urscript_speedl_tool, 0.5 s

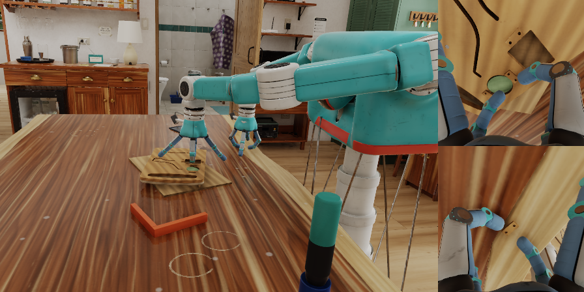R 114 399 1246, 0 100 1, 98 0 -22, 27, tips 0 -20 111, 96 0 109, 0 20 111, -90 0 114. L -61 355 975, 0 100 1, -2 -1 100, 26, tips 0 20 111, 96 0 109, 0 -20 111, -92 0 112. Base. Camera 1166, 1 30 95, 100 -5 0

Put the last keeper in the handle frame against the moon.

speedl(in_tool([0.000, -0.003, 0.017, 0.00, 0.00, 0.01]), a=5) # right
rq_move(202) # right
set_thumb([0.000, 0.000, 0.000]) # right
set_index([0.000, 0.000, 0.000]) # right
set_middle([0.000, 0.000, 0.000]) # right
set_ring([-0.002, 0.000, -0.001]) # right
speedl(in_tool([0.000, 0.000, 0.000, 0.00, 0.00, 0.00]), a=5) # left
rq_move(202) # left
set_thumb([0.000, 0.000, 0.000]) # left
set_index([0.000, 0.000, 0.000]) # left
set_middle([0.000, 0.000, 0.000]) # left
set_ring([0.000, 0.000, 0.000]) # left
set_base([0.000, 0.000, 0.000])
